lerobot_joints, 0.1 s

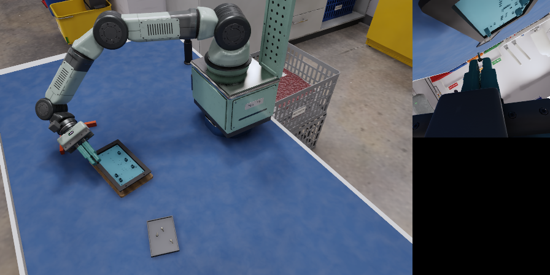R joints 21 80 14 61 37 82 61, 525 14 843, -27 85 -45, -93 -11 35, 6. Camera 575 795 1602, -37 -62 -69, -86 51 0
{"j1.pos": 20.8, "j2.pos": 80.4, "j3.pos": 13.6, "j4.pos": 60.6, "j5.pos": 37.2, "j6.pos": 82.0, "j7.pos": 61.3, "grip.pos": 7}

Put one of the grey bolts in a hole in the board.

{"j1.pos": 27.5, "j2.pos": 85.3, "j3.pos": 16.7, "j4.pos": 56.2, "j5.pos": 35.9, "j6.pos": 87.0, "j7.pos": 47.2, "grip.pos": 4}
